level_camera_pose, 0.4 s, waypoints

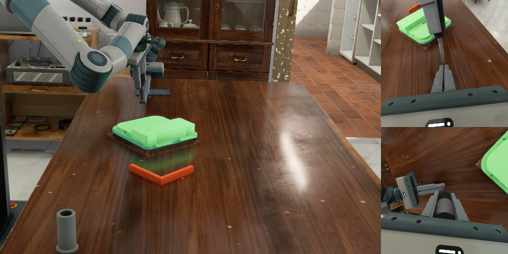R -163 513 1945, 2 86 50, -32 48 -82, 35. L -157 606 2010, -5 67 -74, -100 0 6, 2. Base. Camera 654, 1 33 94, 100 -4 0
R459628736502586550468548418035 L461652752495567426400500506002 B500500500

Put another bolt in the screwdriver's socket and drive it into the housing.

R459628736502586550468548418025 L460650752495567426400500506000
